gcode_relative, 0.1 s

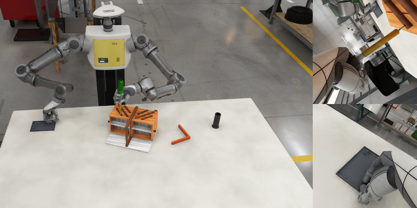R 492 -386 10, 19 12 -98, 15 -98 -9, 0, tips 18 40 122, 19 62 123, 7 47 76, -11 44 67. L 696 25 288, 89 -45 -6, 45 89 5, 0, tips 23 -65 115, 22 -42 71, 6 -40 72, -10 -37 65. Base. Camera 2077 -5 1333, -78 15 -60, 15 99 5

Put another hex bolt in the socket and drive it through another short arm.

T1 G91 G1 X0.1 Y-0.2 Z-0.4
T2 G91 G1 X-1.1 Y-0.5 Z-0.4
